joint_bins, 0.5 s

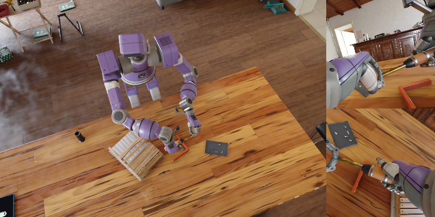R joints 95 10 -74 64 66 -84 50, 542 30 845, -55 8 -83, 84 8 -54, 0, tips 63 97 79, 21 35 82, 5 27 63, -12 28 57. L joints 26 32 -21 117 -16 -42 72, 542 178 856, 59 -26 -76, -80 -31 -52, 0, tips 17 -40 107, 19 -52 108, 7 -45 62, -10 -43 56. Torso joints 418. Base. Camera 1222 -160 2397, -52 12 -84, 34 94 -7

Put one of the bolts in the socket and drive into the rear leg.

128 128 128 128 128 128 128 0 128 128 128 128 128 128 128 128 128 128 128 128 123 132 132 127 129 133 130 0 128 133 130 127 124 131 128 128 128 128 128 128 128 128 128 128
